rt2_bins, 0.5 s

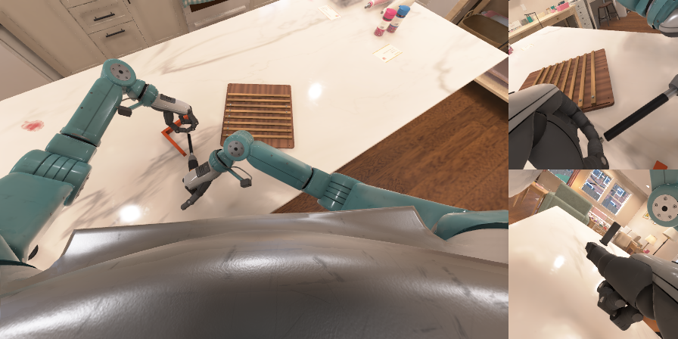R 277 162 24, -22 26 -94, -22 93 31, 0, tips 65 95 79, 22 38 60, 5 36 57. L 491 200 53, -33 -8 -94, -24 97 0, 0, tips 18 -39 106, 19 -51 108, 7 -45 63. Base. Head -4 68. Camera 136 -4 549, 37 -3 -93, -7 -100 0

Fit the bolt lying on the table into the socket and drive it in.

0 128 128 128 128 128 128 255 128 128 128 128 128 128 128 128 128 127 126 125 124 125 139 255 128 128 128 128 128 128 128 128 128 128 128 128 128 128
